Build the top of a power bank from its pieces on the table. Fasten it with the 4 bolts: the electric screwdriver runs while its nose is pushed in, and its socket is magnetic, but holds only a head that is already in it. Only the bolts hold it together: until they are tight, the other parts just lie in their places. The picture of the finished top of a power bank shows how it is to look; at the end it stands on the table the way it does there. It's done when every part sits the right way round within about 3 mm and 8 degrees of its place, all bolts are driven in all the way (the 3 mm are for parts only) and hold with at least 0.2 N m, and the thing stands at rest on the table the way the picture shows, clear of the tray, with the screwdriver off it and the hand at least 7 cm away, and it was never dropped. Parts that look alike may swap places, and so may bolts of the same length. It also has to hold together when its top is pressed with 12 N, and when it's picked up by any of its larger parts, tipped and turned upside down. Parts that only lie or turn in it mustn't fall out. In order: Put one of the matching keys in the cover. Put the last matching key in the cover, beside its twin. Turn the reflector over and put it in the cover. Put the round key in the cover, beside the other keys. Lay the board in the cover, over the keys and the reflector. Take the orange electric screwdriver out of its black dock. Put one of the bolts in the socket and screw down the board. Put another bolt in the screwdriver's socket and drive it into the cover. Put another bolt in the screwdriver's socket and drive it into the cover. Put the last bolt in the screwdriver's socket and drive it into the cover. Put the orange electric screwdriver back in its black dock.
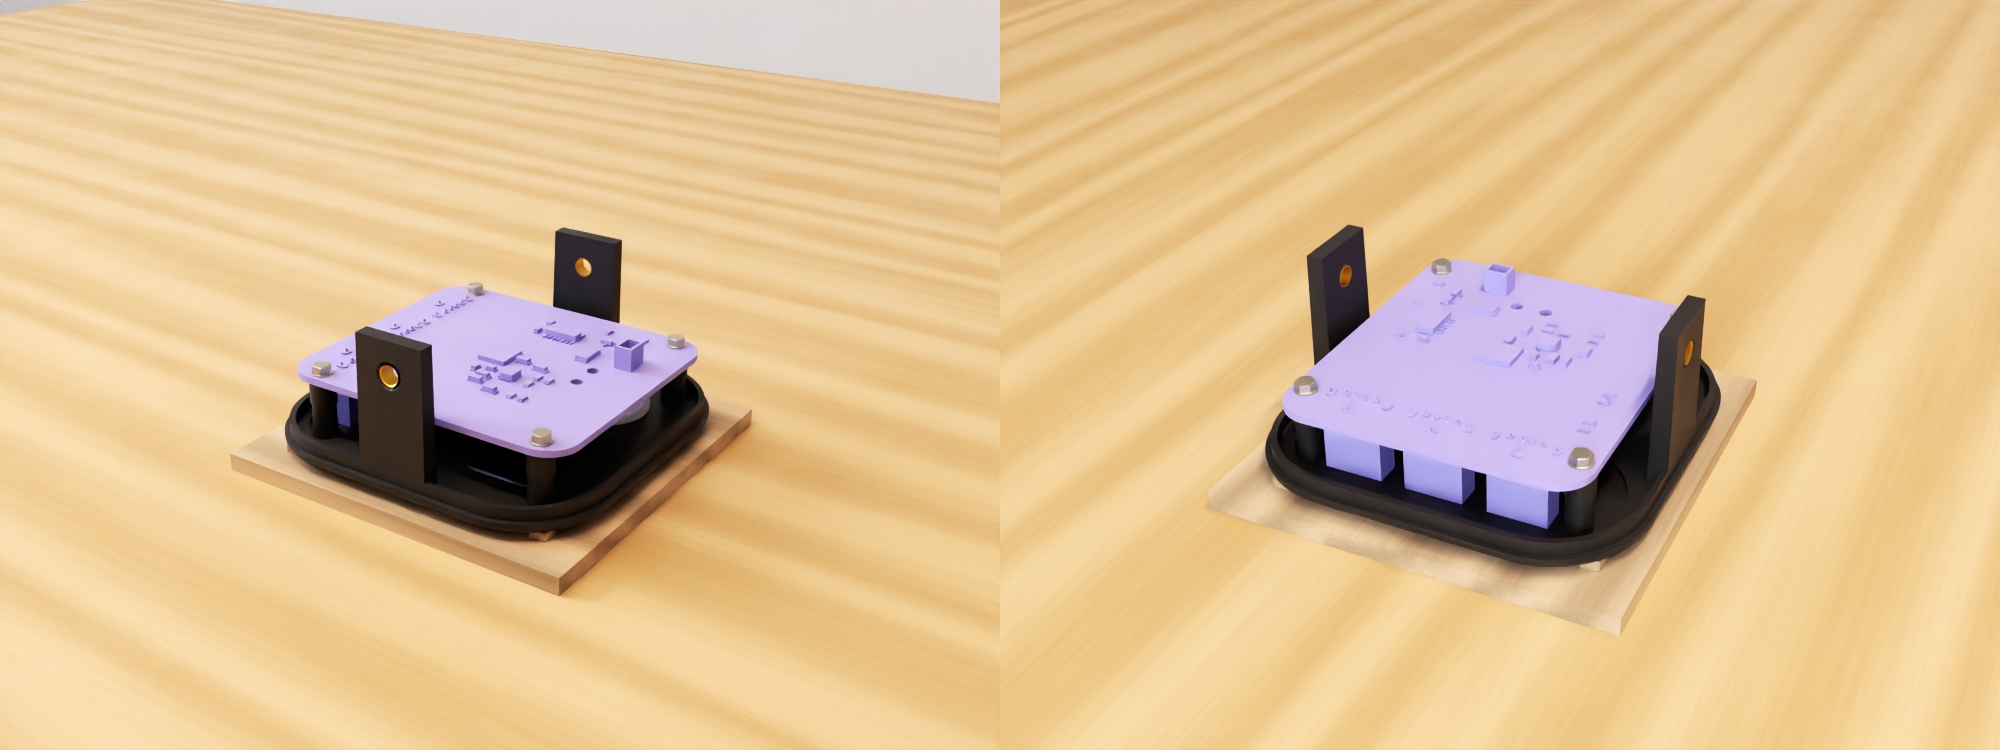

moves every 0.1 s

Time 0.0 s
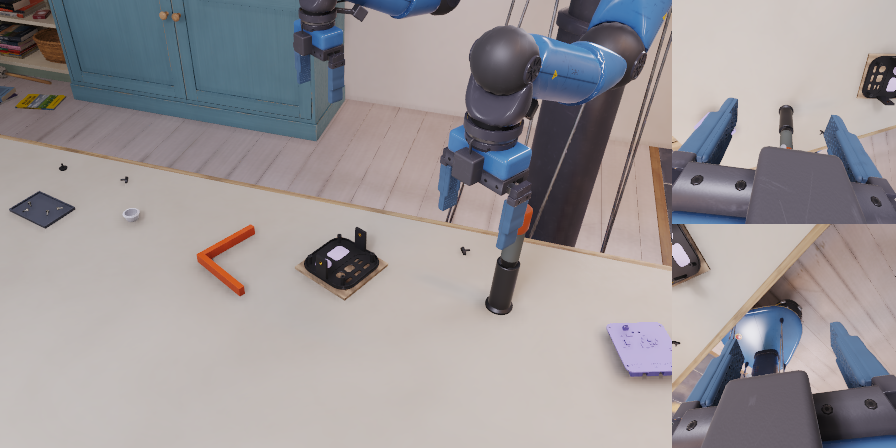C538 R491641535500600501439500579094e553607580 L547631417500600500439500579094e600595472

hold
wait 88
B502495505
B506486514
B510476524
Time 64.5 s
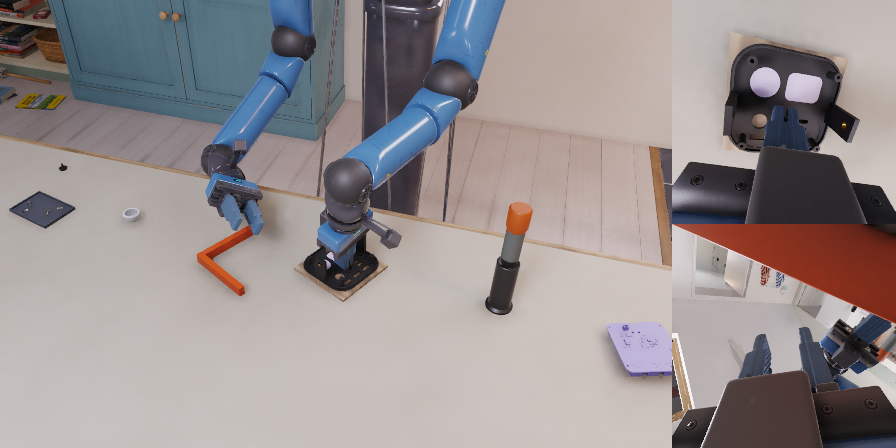C538 R460678473536500407581550532033e476637586 L503695469498597526566481573002e552630517

L500501500494500500500
L500500500494500500500
L500500500494500500500
L500501500495500500500
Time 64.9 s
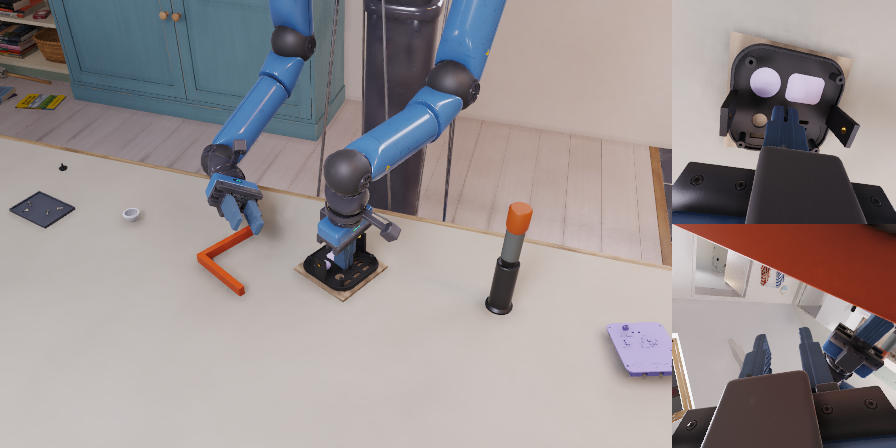C538 R460678473536500407581550532033e476637586 L503696469498599517566488574002e554632521

L500501500495500500500
L500501500495500499500
L500501501495500499500
L500501500495500500500
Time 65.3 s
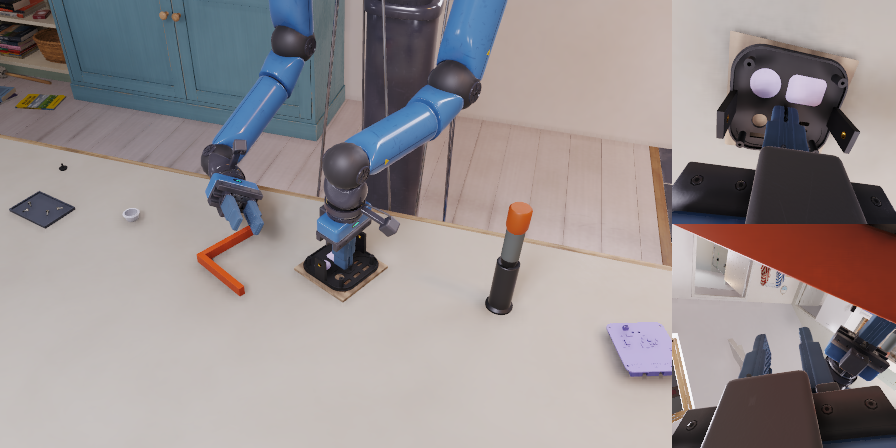C538 R460678473536500407581550532033e476637586 L503696469499600510566493575002e556633524

L500501500496500500500
L500501500496500500500
L500501500496500500500
L500501500496500500500
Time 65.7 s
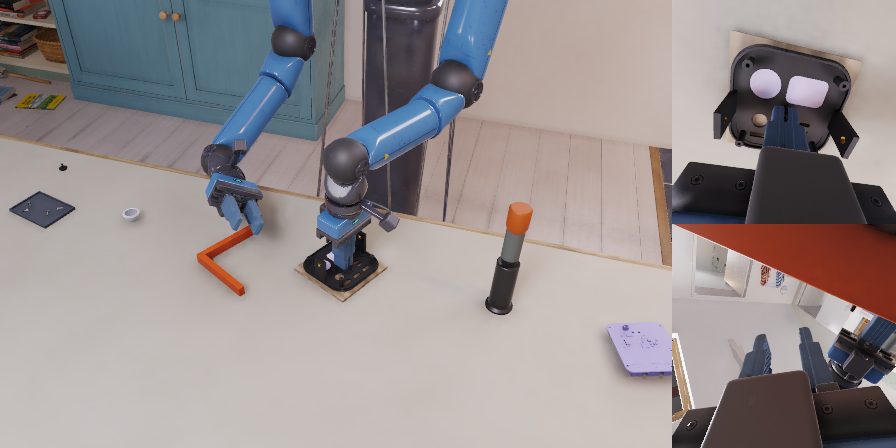C538 R460678473536500407581550532033e476637586 L503697469499600504566498575002e557634527

L500501501497500500500
hold
L500501500
hold
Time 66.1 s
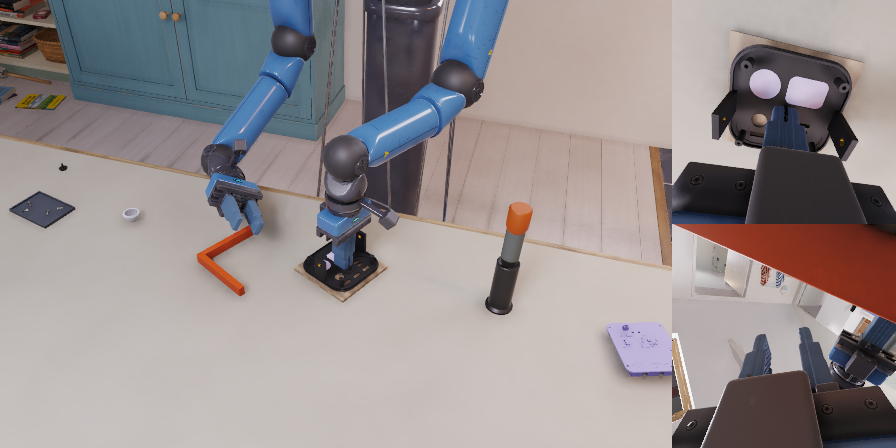C538 R460678473536500407581550532033e476637586 L503697469499600501566500575002e558634528

hold
hold
hold
hold
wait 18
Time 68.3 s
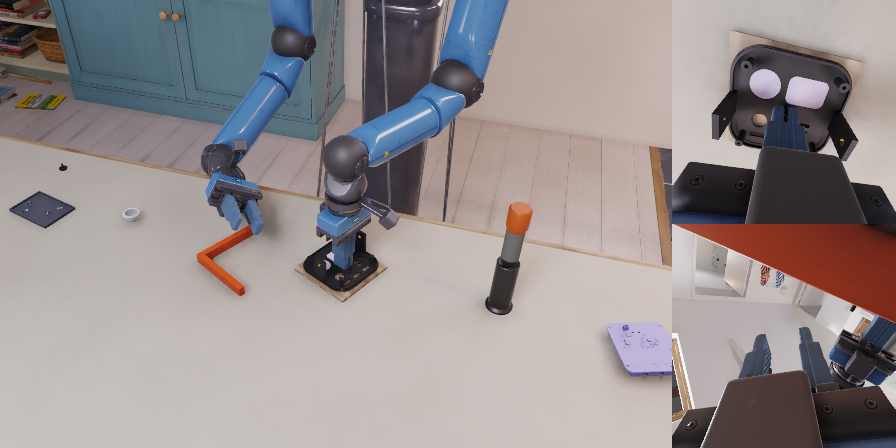C538 R460678473536500407581550532033e476637586 L503697469499600501566500575002e558634528

hold
hold
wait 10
L500501500500500500514
L500501500500500500506
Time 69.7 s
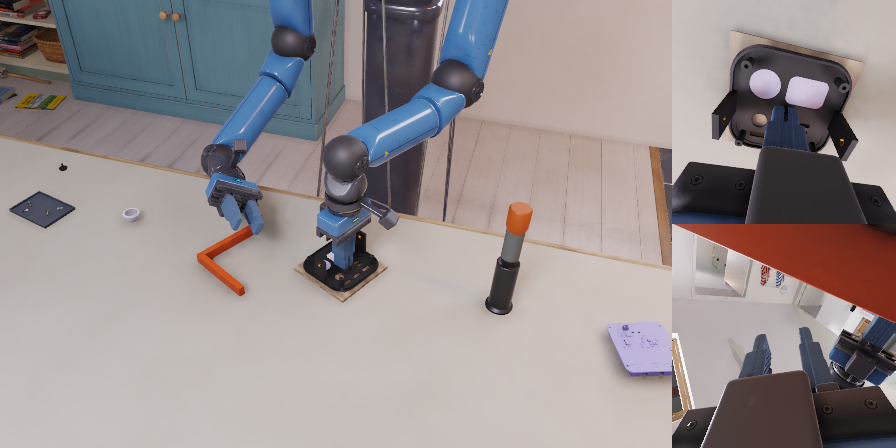C538 R460678473536500407581550532033e476637586 L503697469499600500566500575002e558634528

hold
hold
R500498500499499502500 L500499500
R502495501498496507500 L500497500
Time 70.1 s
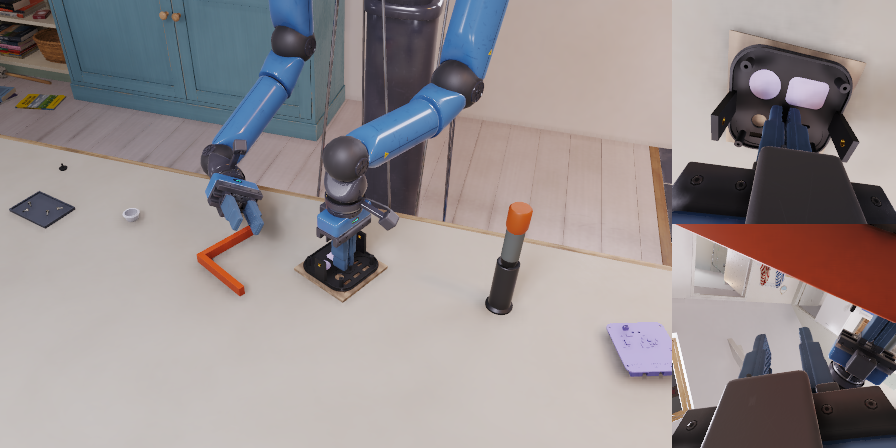C538 R460678473537500407580551532033e476637586 L503697469499600501566500575006e558634528

R503492502497492514503 L500493500
R504490504496487524500 L501486500
R503491506496482532506 L501479501
R496497507497480537500 L500472500
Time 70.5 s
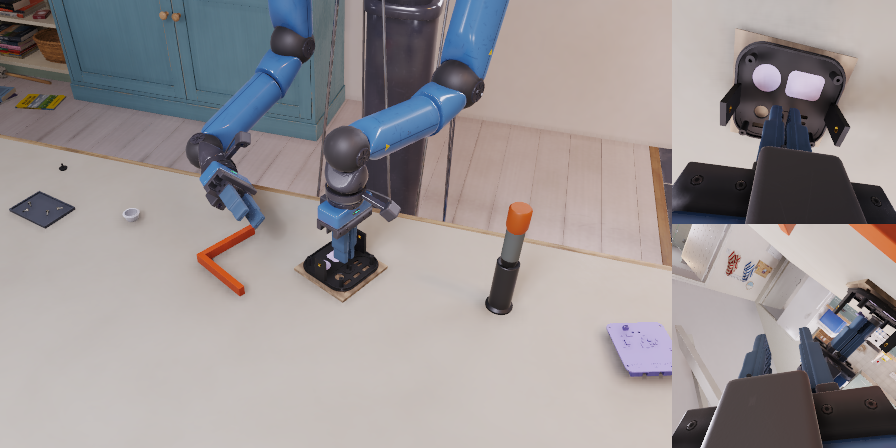C538 R462674475552510415552575541033e475637584 L503691469499600500566500575006e558634528

R487505509500479539509 L500471500
R477513511504480539500 L500477500
R467518513508481538500 L500485501
R458520515511484535500 L500492501
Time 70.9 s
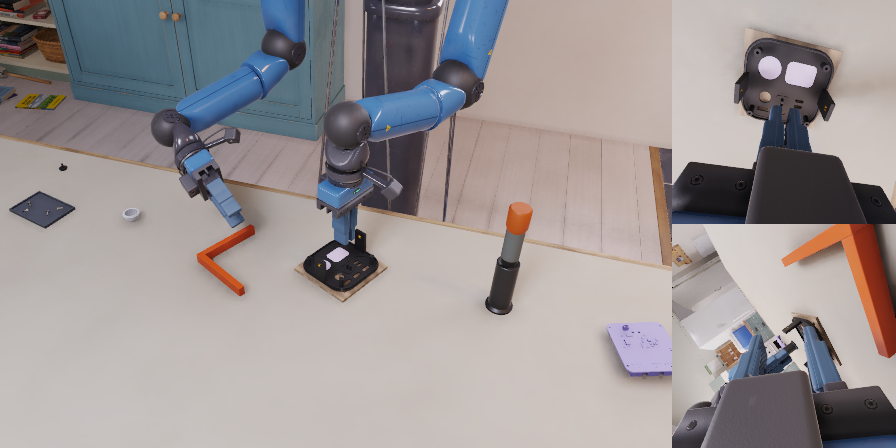C538 R452679480559548434488585551042e470637577 L503681470499600500566500575006e558634528

R452520516513486532504 L500498500
R449519517514488528500
R448517518515491525500
R447514518515492523500
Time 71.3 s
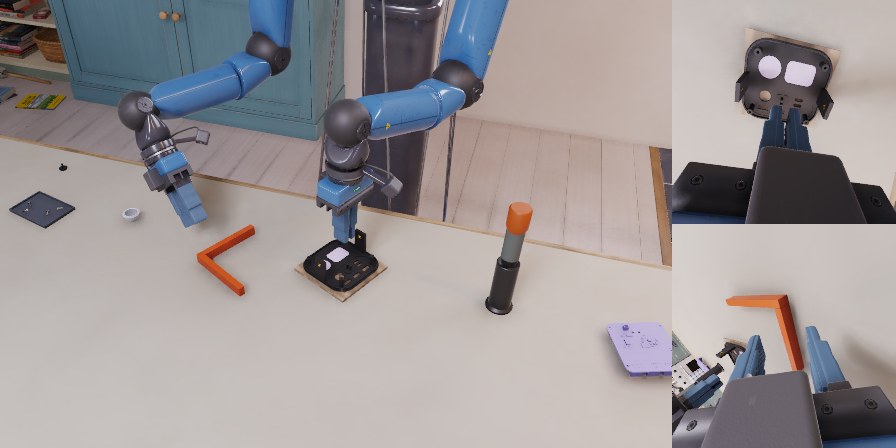C538 R430687488541580457447559560046e463636570 L503681470499600501566500575006e557634527

R447510519516493521500
R448507521516494519500
R448504523516495518500
R450501524517496517500
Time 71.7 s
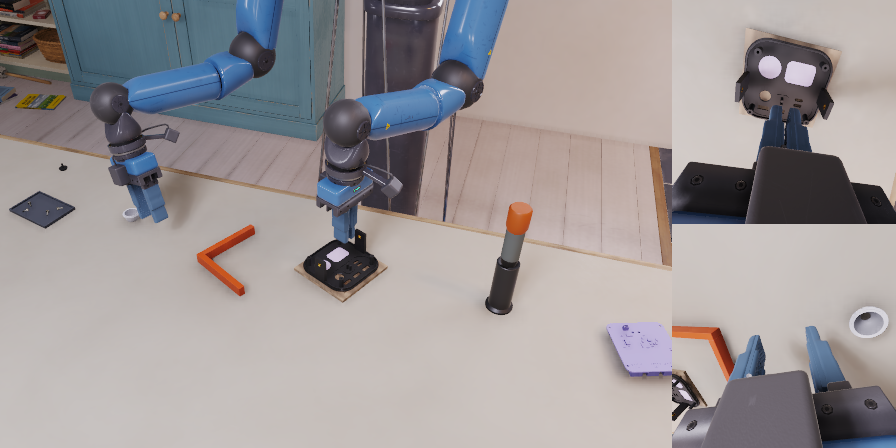C538 R410691496521595477429531564046e455634563 L503681470499600501566500575006e557634527

R456501522516496515500
R466505516512497511500
R477509510508498508500
R489510506
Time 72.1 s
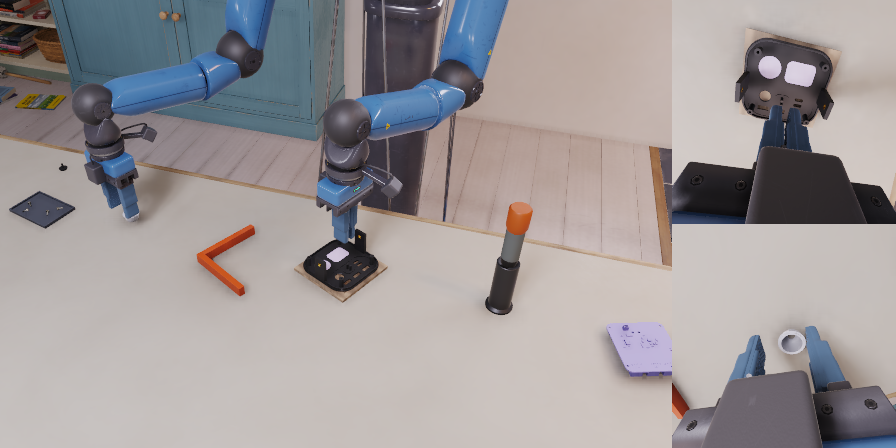C538 R392693504502600499423502563046e450632559 L503681470499600501566500575006e557634527

R497508502
R500504500501500500500
hold
R501500500
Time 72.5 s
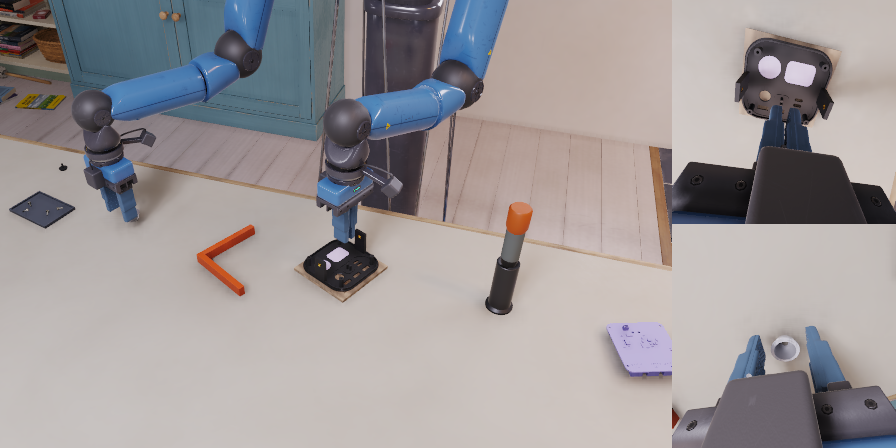C538 R391695505501600501422500563046e449632559 L503681470499600501566500575006e557634527

hold
hold
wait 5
R501500501
R503501504
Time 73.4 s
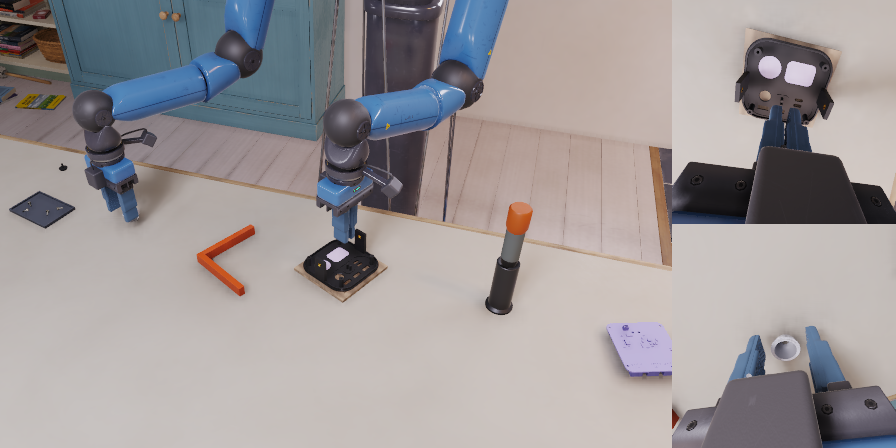C538 R391695505501600501422500563046e450632559 L503681470499600501566500575006e557634527

R505503506
R507505507
R506505506
R503504503
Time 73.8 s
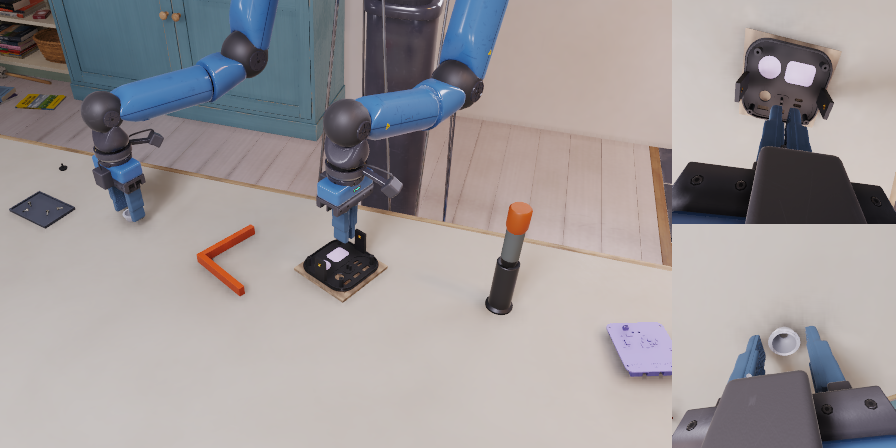C538 R394697508501600501422500563046e452633561 L503681470499600501566500575006e557634527

R500503501
hold
R500500500
R501500500500500501497
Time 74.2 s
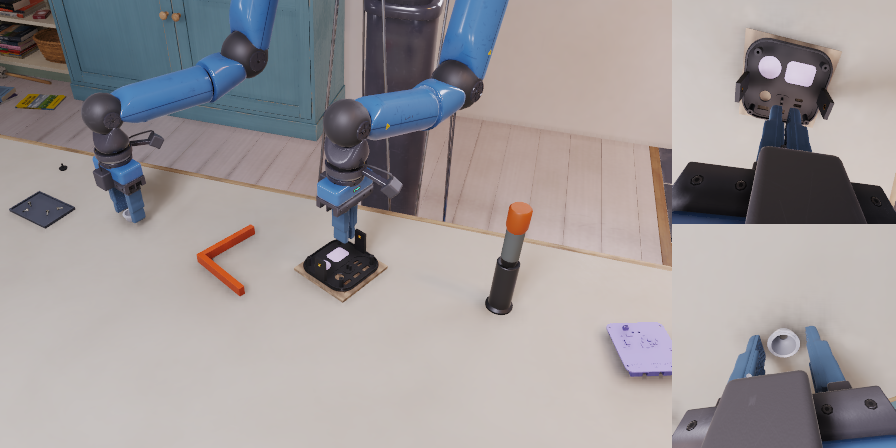C538 R394698508501600501422500563046e452634561 L503681470499600501566500575006e557634527

hold
hold
R500499500500500500497
hold
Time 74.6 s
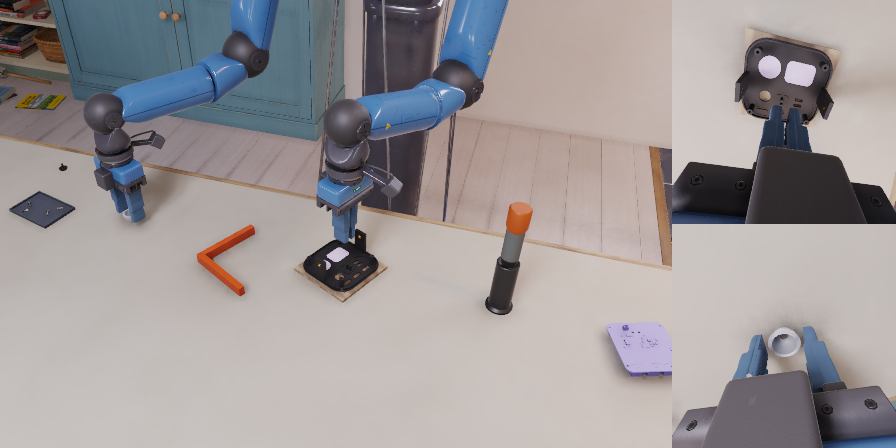C538 R394698508500600501422499563041e453634562 L503681470499600501566500575006e557634527

R500500500500500500497
hold
R500500500500500500497
hold
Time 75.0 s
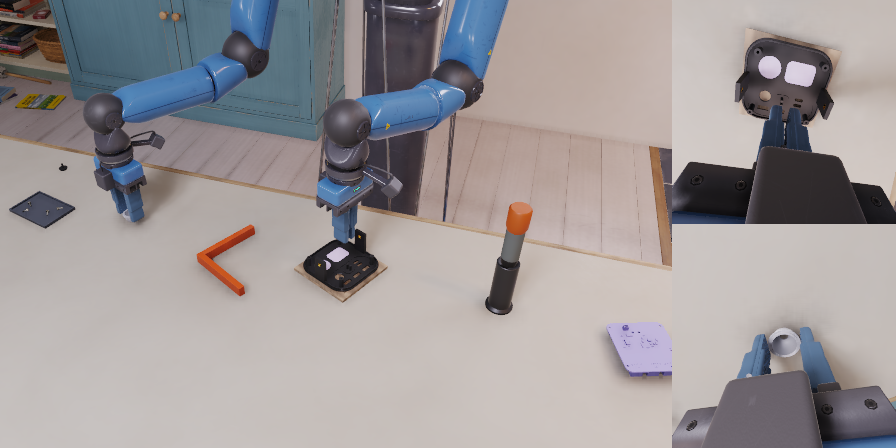C538 R394698508500600501422499563035e453634562 L503681470499600501566500575006e557634527

R500499501500500500497
hold
R500500500
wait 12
L500499500500500500504
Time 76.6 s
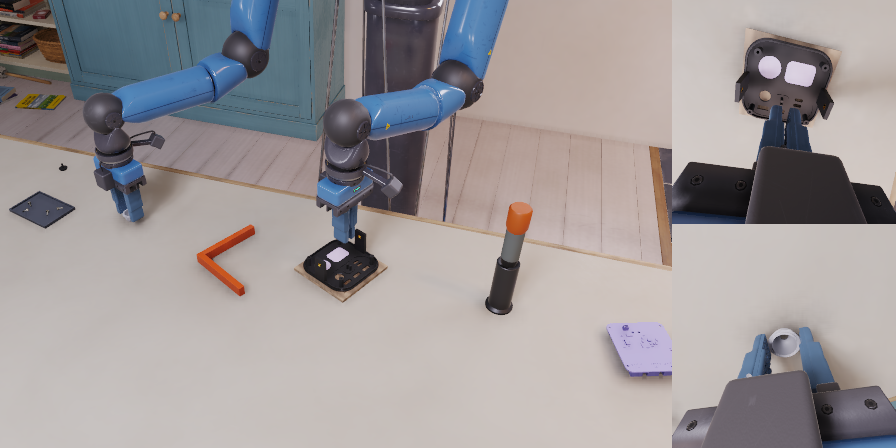C538 R394698508500600501422499563033e453634562 L503681470499600501566500575006e557634527

R500498500 L497500503503497502500
R500495500 L493500507506493505515
R501489500 L488499512512486510500
R501482500499500499500 L481498519519479514519
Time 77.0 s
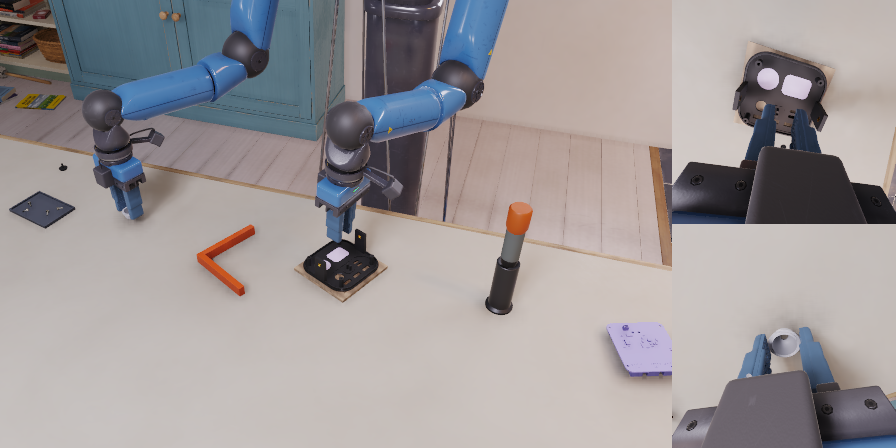C538 R394695508500600501422500563033e453634562 L500681473491599510557497582021e558634527

R507480498498499497500 L477494522525474516500
R516482494497497494500 L475489520528472517510
R530488489495495488500 L475484517531471516500
R543495484492493483500 L476480513533472514503
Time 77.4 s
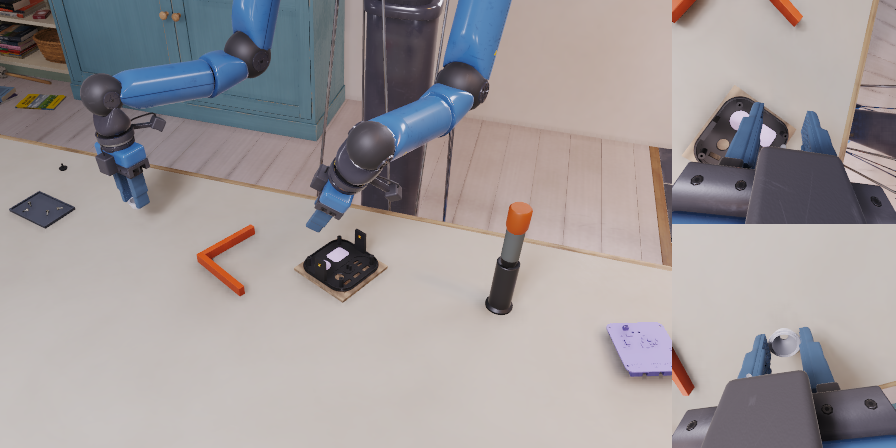C538 R401688505510599496420511559033e454634562 L490676481458583537523470592042e560634525

R551498483489491480500 L478477506534473513500
R555497484488490479500 L480475500535474512500
R557494485488490478500 L483474493535475511500
R557491487488490477500 L486474488534478509500
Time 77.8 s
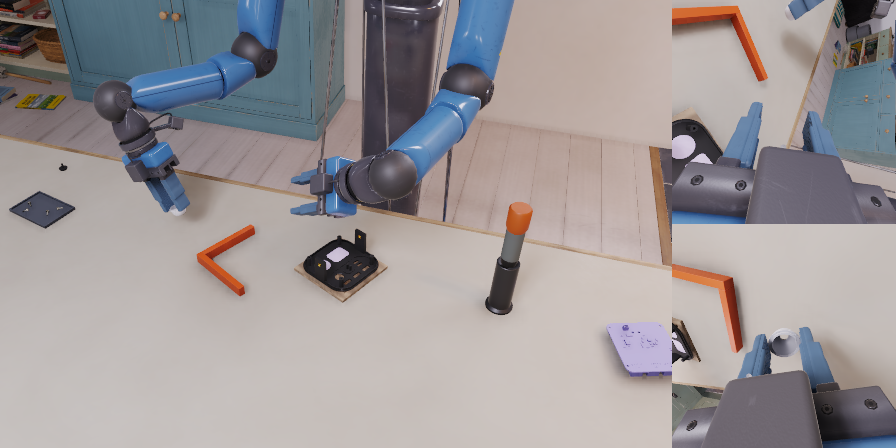C538 R424686498541590483421544543033e457635564 L481666481429549550499428569045e561633522

R557488488487490475500 L490478487528483508500
R556485489486491474500 L493485490519488506500
R554482490484493473500 L497492494511493503500
R554478490483494470500 L499497498
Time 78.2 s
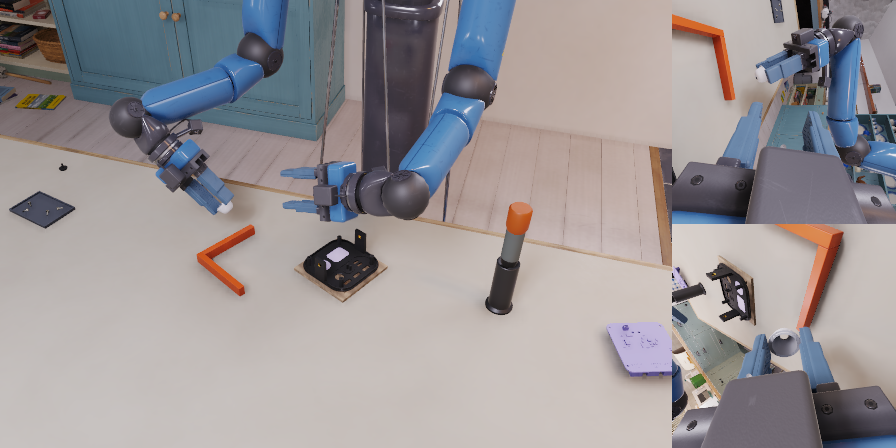C538 R449680493573564475440577521033e460636567 L478659477416527547494410542045e562633521

R550474489483497466500
R544469486483500463500 L500500500500500500500
R532469482484505462500 L500500500
R519471479487510462500
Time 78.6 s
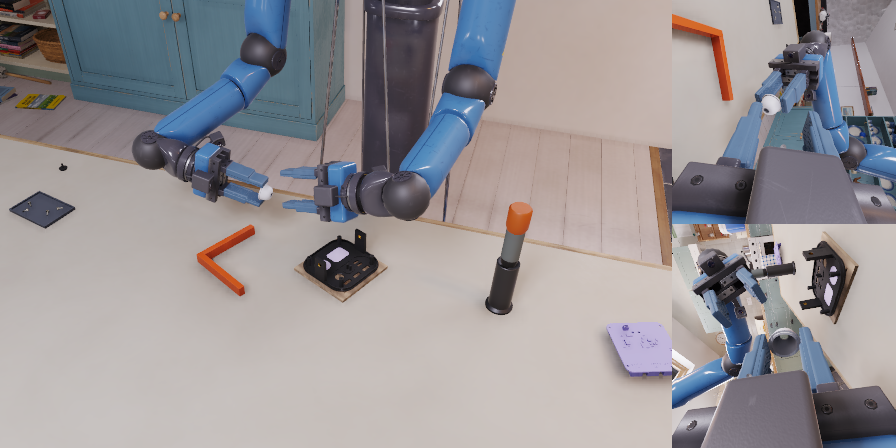C538 R468668487593511465487599497033e461636566 L478659477416527547494409542045e562633521

R507478480492511468500
R500486485496509477500
R498493491498506487500
R499498496499503495500
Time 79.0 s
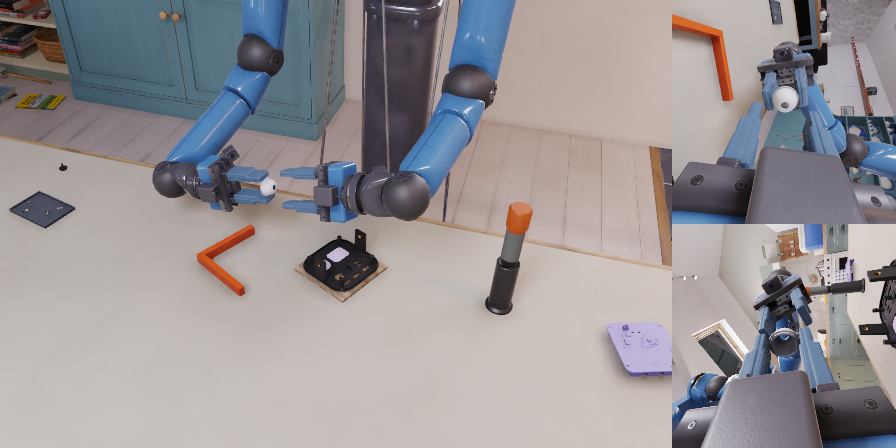C538 R469661480585475454522597488033e460635563 L478659477416527547494409542045e562633521

hold
R500500500
hold
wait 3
L498500501
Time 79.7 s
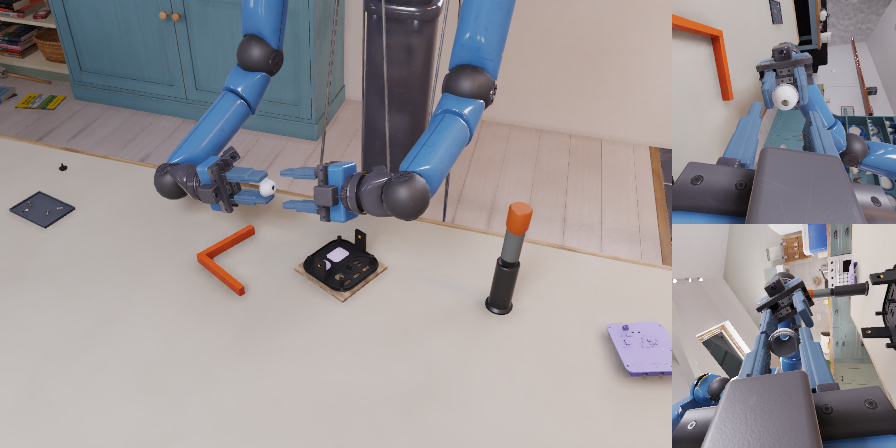C538 R469661480585474454523597488033e460635563 L478659477416527547494409542045e562633521

L495501503
L492502506500500500503
L488503508
L488504508500499500497
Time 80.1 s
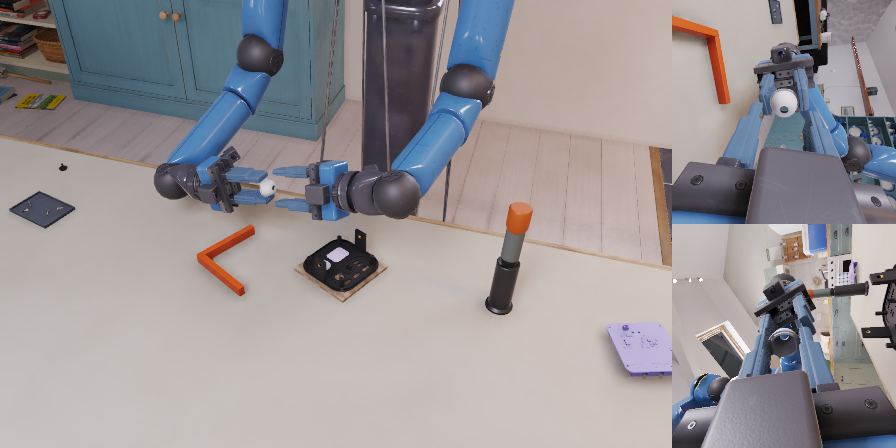C538 R469661480585474454523597488033e460635563 L473660479416527547494409542045e561633521

L489503506
L493502504500500500497
L496501502
L498501501
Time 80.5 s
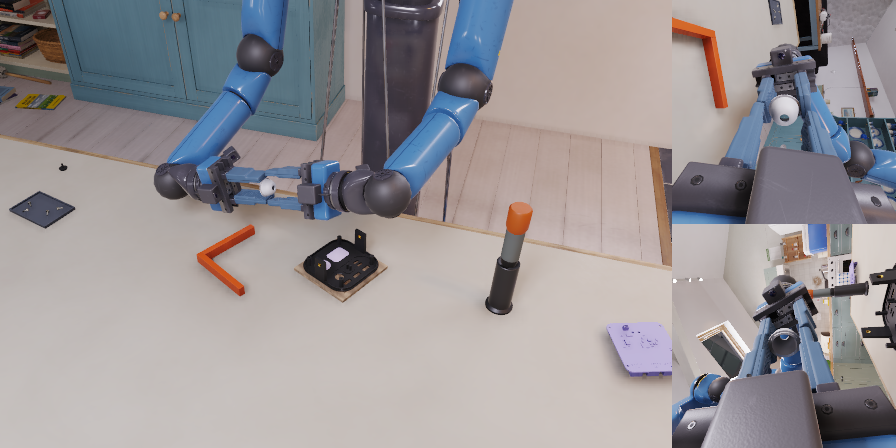C538 R469661480585474454523597488033e460635563 L471661481416527546494409542042e560633522

hold
hold
L500499500499500500497
hold
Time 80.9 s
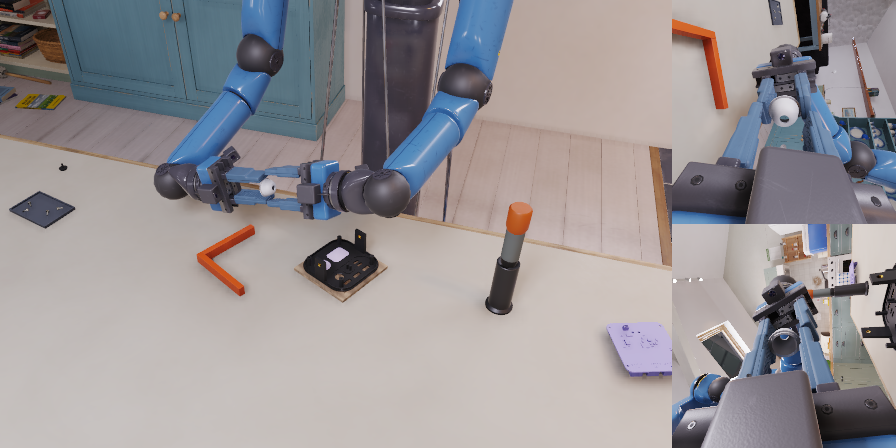C538 R469661480585474454523597488033e460635563 L470661481416527546494410542045e560633522

hold
hold
L500500500501500500497
hold
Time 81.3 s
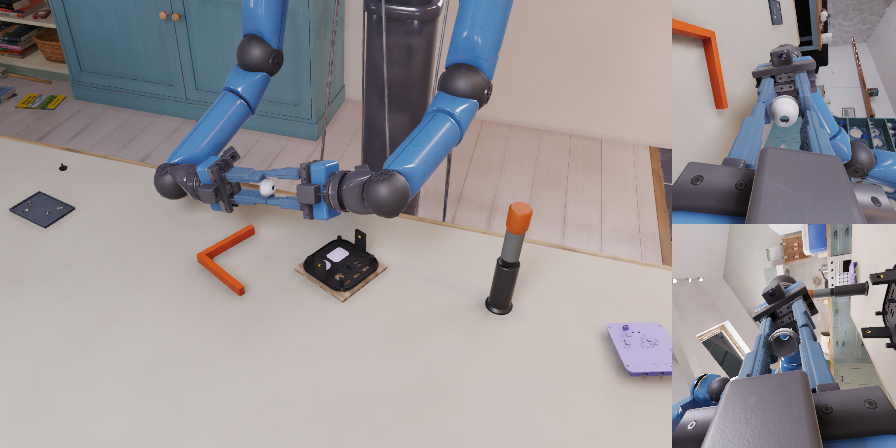C538 R469661480585474454523597488033e460635563 L470661481416527546494409542039e560633522

L500499500500500500497
hold
L500500501500500500497
hold
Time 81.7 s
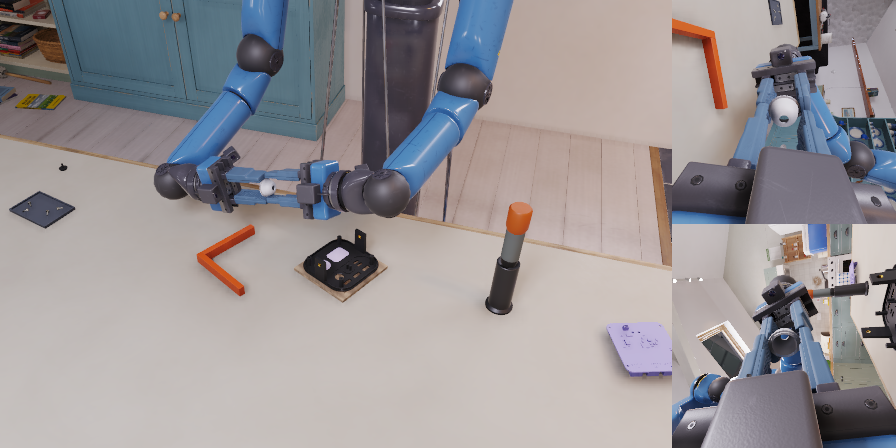C538 R469661480585474454523597488033e460635563 L470661481416527546494409542033e560633522

L500500500500500500497
hold
L500500500500500500497
hold
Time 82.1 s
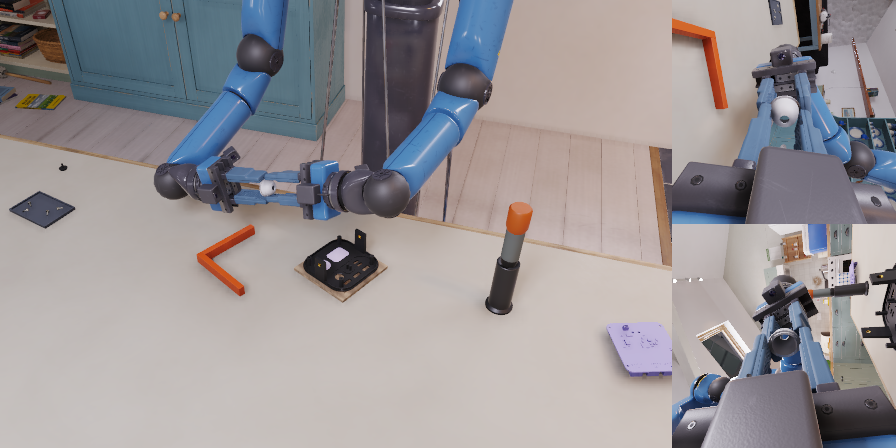C538 R469661480585474454523597488033e460635563 L470661481416527546494409542028e560633522

L500499500500500500497
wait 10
R500500500500500500511
hold
hold
hold
hold
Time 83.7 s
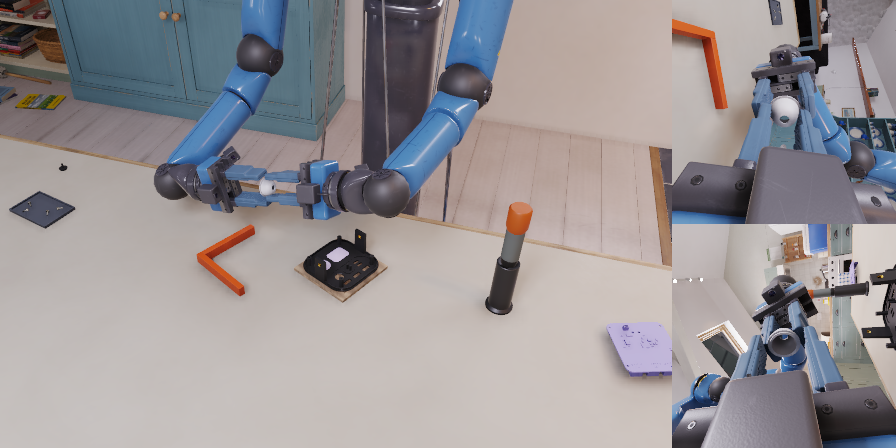C538 R469661480585474454523597488044e460635563 L470661481416527546494409542028e560633522

hold
R499500501 L502500500
R496501503 L504499499
R491502505 L507499498499500499500
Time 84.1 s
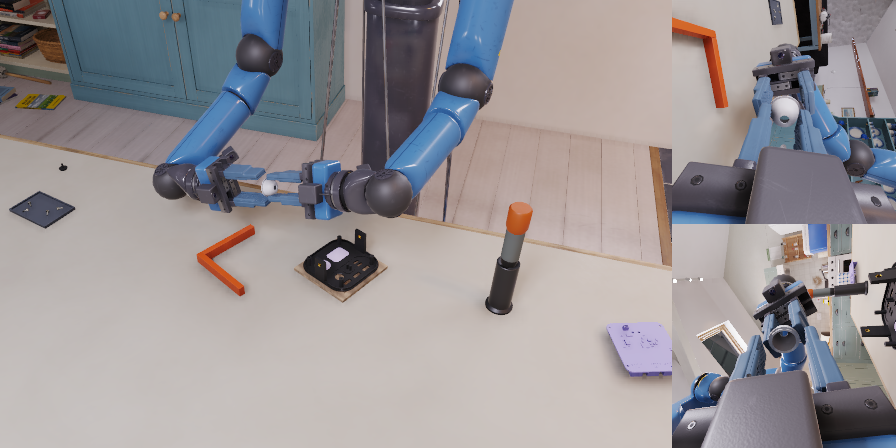C538 R468661481585474454523597488044e460635563 L471661481416527546494409542028e560633522

R486503507 L511502497498501496500
R485504508 L513509501496503491500
R488504507 L514521507493506483500
R493502504 L514532511489507474500
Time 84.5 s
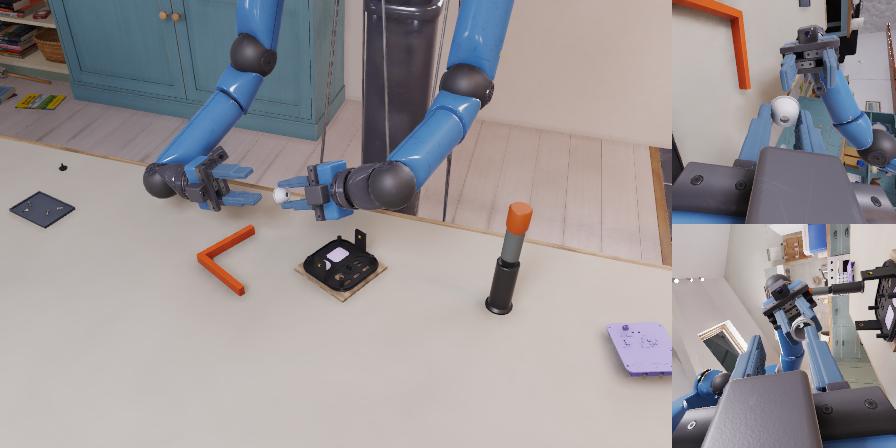C538 R462663484585474453523597488044e457634562 L477667482426547548480416550028e561633523

L517537509484507467500
R500500501 L520536502481505463500
L524529491479502463500
L525518482477499465500
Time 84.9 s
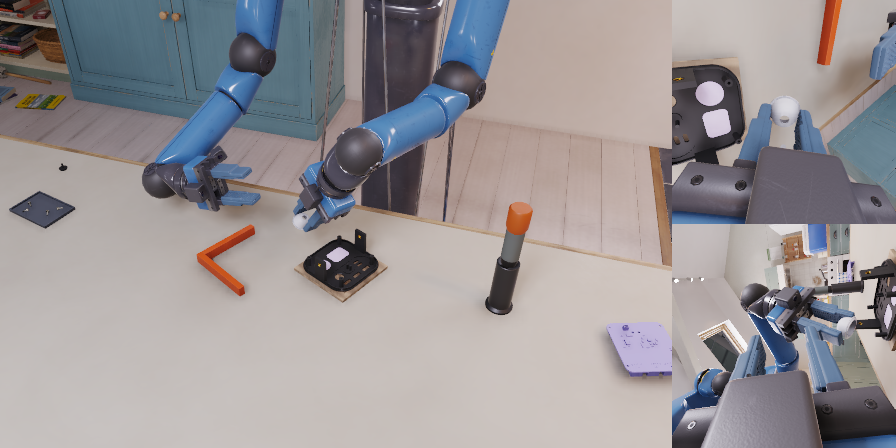C538 R462663484585474454523597487044e456634562 L486681481466589531447455571027e558633525

L524508475477496468500
R500499500 L521500475479495474500
L514496480484496482500
L508496488490498489500
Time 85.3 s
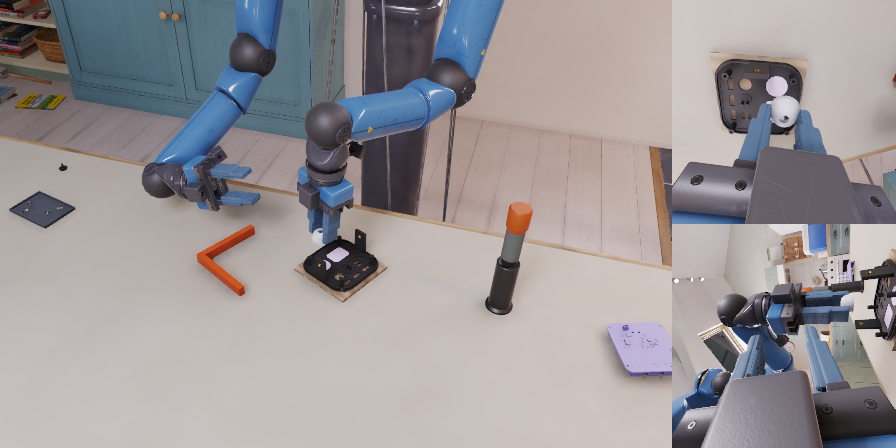C538 R462663484585474454523597488044e456634562 L494682472497600503433496575027e553632525

L503498495496499495500
L501499499
hold
R500500500
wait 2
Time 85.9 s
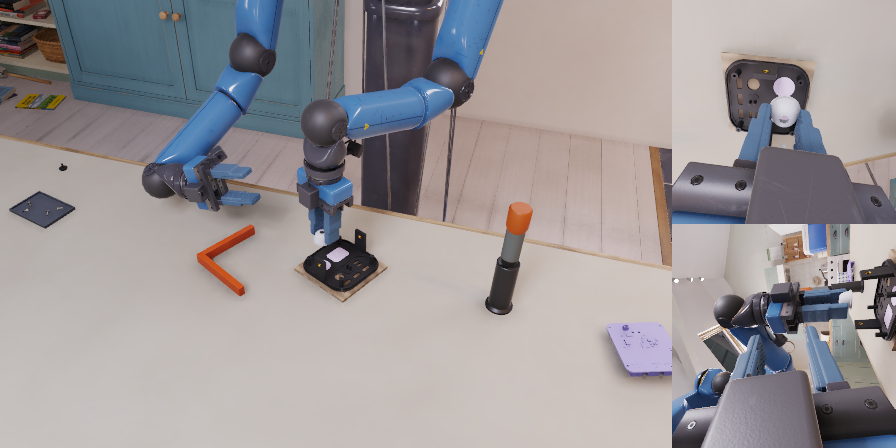C538 R462663484585474454523597488044e456634562 L494681471499600501433499574027e552632525

L500502500
L500505500
L500511500501500498500
L500516500502500497500
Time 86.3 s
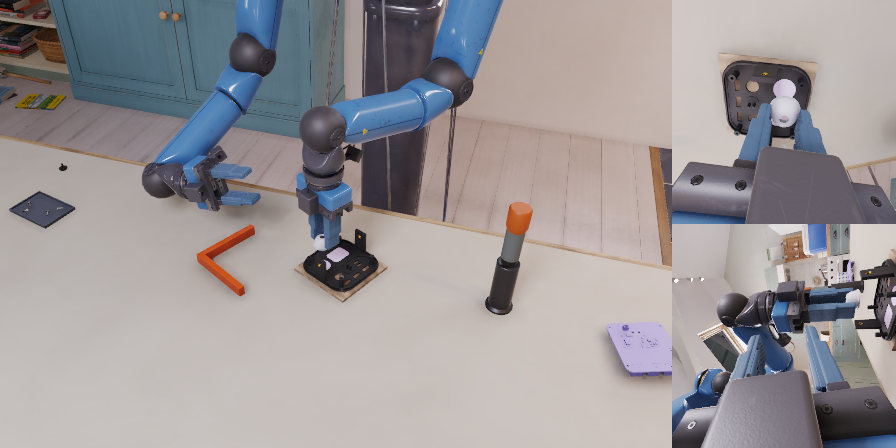C538 R462663484585474454523597488044e456634562 L494685471501600502433499574027e552632525

L500518500503500496500
L501519501504500496500
L501517501503500497500
L501514501502500498500
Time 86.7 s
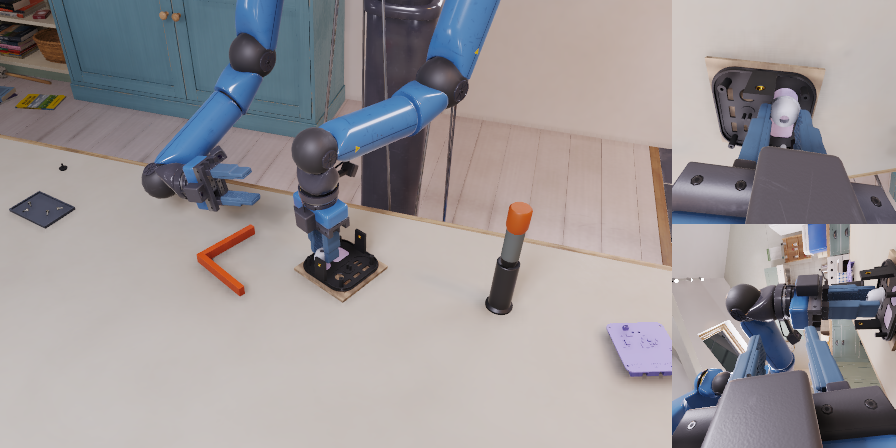C538 R462663484585474454523597488044e456634562 L495693471507600507433499574027e549631522

L501509501
L500505500
L500502500500500500500
hold
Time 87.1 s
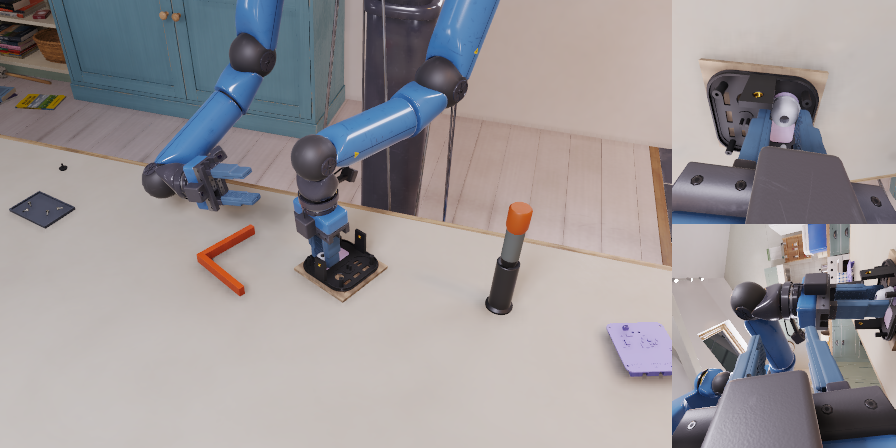C538 R462663484585474454523597488044e456634562 L495695471507599508433499574027e549630522

L500500500
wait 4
L500500500
L500502500
L500503500
L500502500
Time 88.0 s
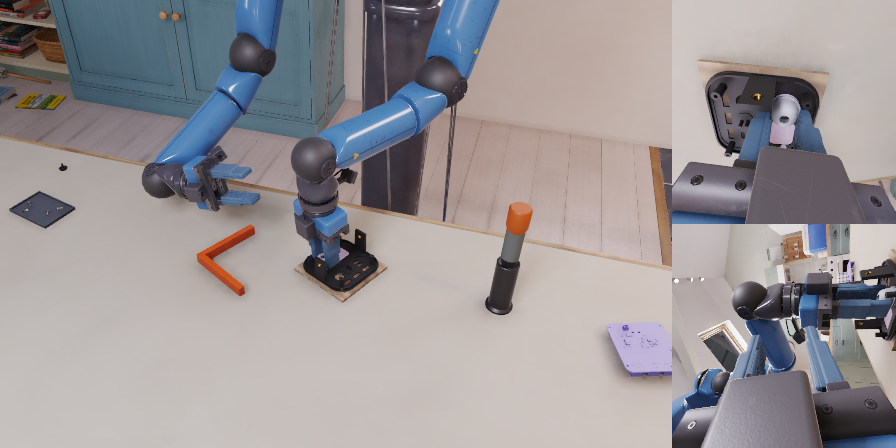C538 R462663484585474454523597488044e456634562 L495696471507599508433499574027e548630521

L499501500
L499501499
L499501499
L498500498
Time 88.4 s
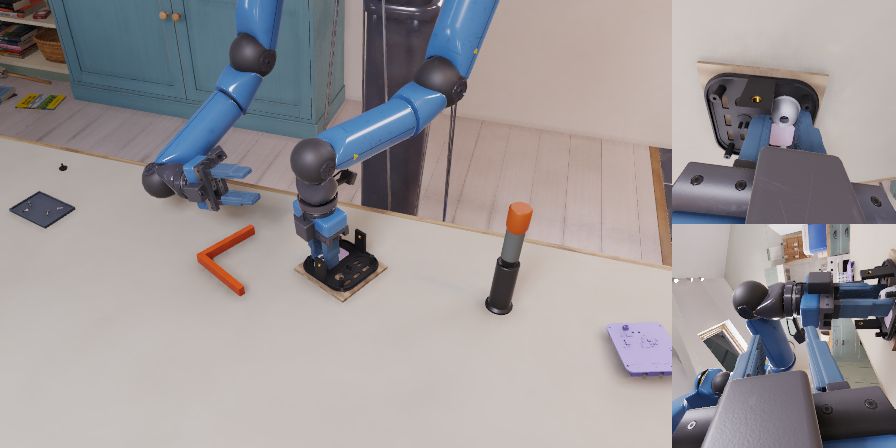C538 R462663484585474454523597488044e456634562 L495696471507599508433499574027e548630521

L498501498499500500500
L499501499499500501500
L500501500498500502500
L500501500497500503500
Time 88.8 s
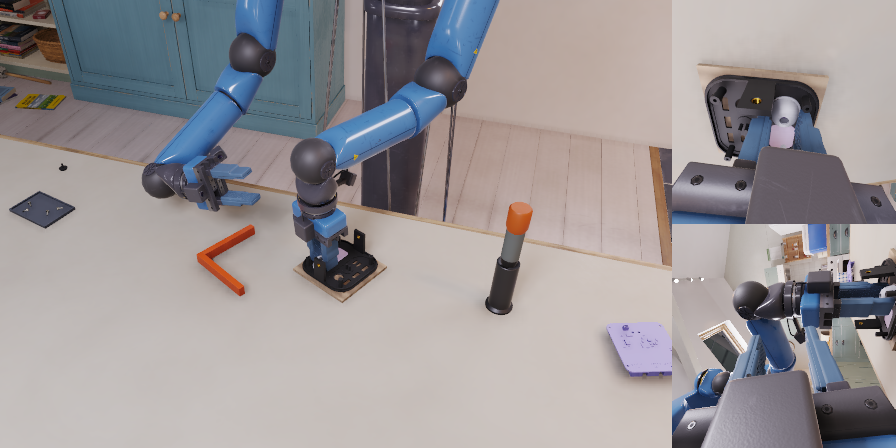C538 R462663484585474454523597488044e456634562 L494697470506600506433499574027e549630522

L500501500497500503500
L500501500497500503500
L500501500497500503500
L500502500498500503500
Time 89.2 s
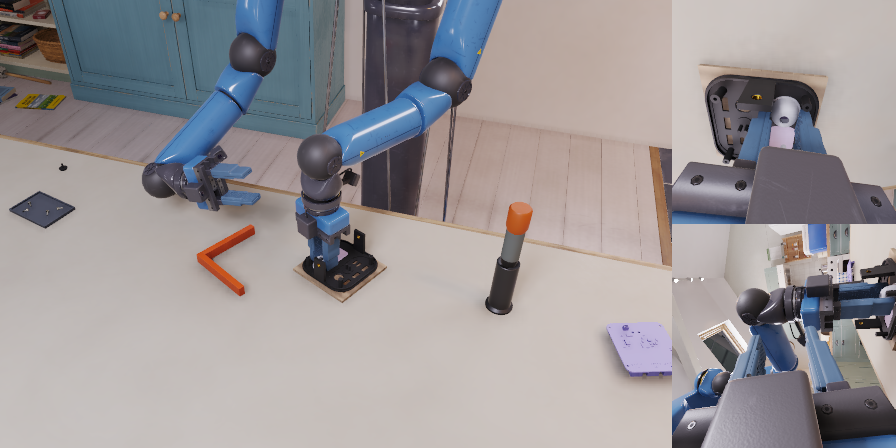C538 R462663484585474454523597488044e456634562 L494697470501600501433500574027e551632524

hold
hold
hold
hold
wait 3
